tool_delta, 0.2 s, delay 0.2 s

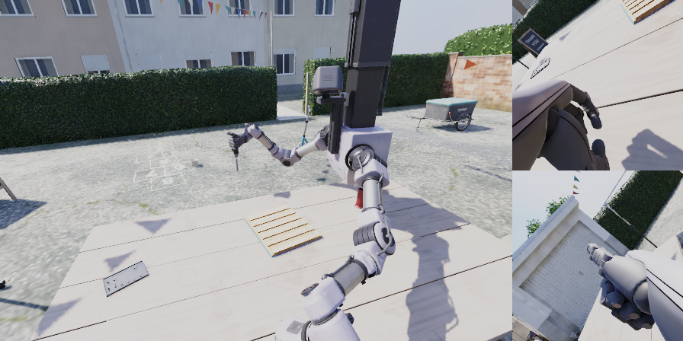R -117 388 1250, 33 -2 -94, -94 -5 -33, 0, tips 65 95 80, 21 35 65, 5 32 60, -11 30 59, -28 42 71. L 73 686 369, 0 100 0, 69 0 -72, 5, tips 15 -32 109, 22 -60 109, 5 -44 74, -11 -40 66, -27 -38 59. Base. Camera 734, -2 41 91, 100 5 0

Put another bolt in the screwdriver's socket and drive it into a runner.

R501499499500499500500t499500500i500502496m500504497r500502497l500500499 L501499501500500500500t500500500i499501500m500500500r500500499l500500499 B552551405
